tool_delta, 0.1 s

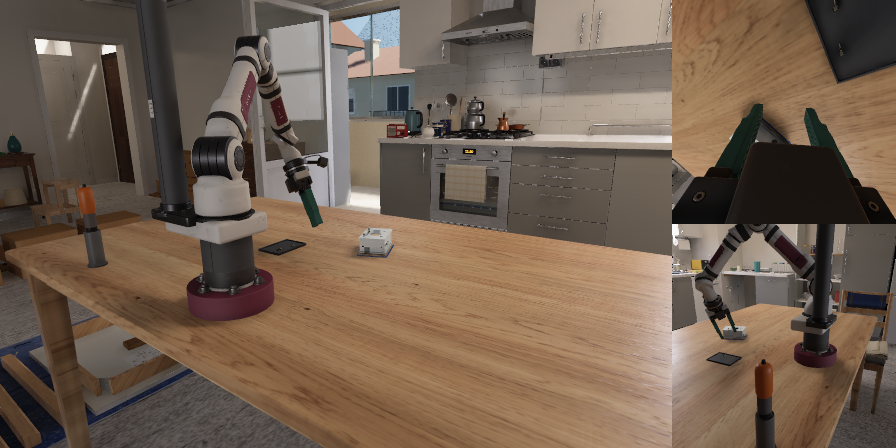R -63 293 1178, 33 91 -27, -25 36 90, 50. Camera 372, -1 25 97, 100 3 0

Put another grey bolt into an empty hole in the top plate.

R512510498489507488500
